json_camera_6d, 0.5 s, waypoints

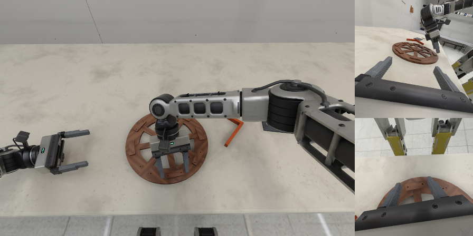R -10 164 499, 14 94 31, -97 19 -14, 67. L -308 98 530, 96 -15 25, 27 77 -58, 109. Base. Head 0 53. Camera 547, 0 -60 -80
{"right": {"position": [-0.010, 0.164, 0.499], "rotation": [0.193, 0.286, -0.938, -0.972, 0.188, -0.143], "gripper": 0.067}, "left": {"position": [-0.308, 0.098, 0.530], "rotation": [0.101, -0.623, -0.775, 0.273, 0.767, -0.581], "gripper": 0.109}, "base": [0.000, 0.000, 0.000], "head": [0.001, 0.925]}

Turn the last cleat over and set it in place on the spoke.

{"right": {"position": [-0.008, 0.162, 0.496], "rotation": [0.181, 0.286, -0.941, -0.974, 0.186, -0.131], "gripper": 0.070}, "left": {"position": [-0.308, 0.098, 0.530], "rotation": [0.101, -0.624, -0.775, 0.273, 0.767, -0.581], "gripper": 0.109}, "base": [0.000, 0.000, 0.000], "head": [0.000, 0.925]}
